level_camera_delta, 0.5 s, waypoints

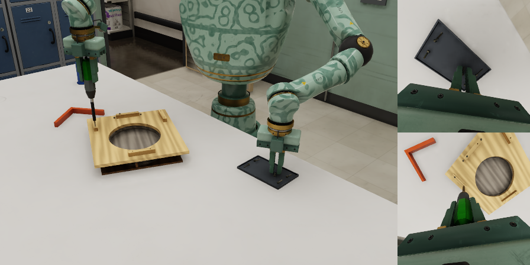R -330 421 1171, 0 100 1, 96 0 -26, 30. L 216 619 974, 0 100 0, 95 0 -30, 9. Base. Camera 1402, 0 46 89, 100 0 0

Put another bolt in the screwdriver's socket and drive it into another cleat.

R501503500500500500485 L501507500500500500501
